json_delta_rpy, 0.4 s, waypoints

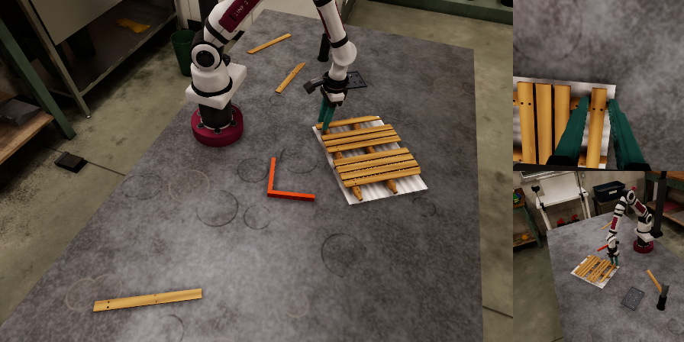R 326 114 46, -4 -3 -100, -57 82 0, 27. Camera 403 -648 745, -23 56 -79, 93 38 0

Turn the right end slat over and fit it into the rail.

{"arm": {"position": {"x": -6.5, "y": 8.5, "z": 20.9}, "rotation": {"roll": 0.0, "pitch": -0.1, "yaw": 1.7}, "grip": 0.39}}
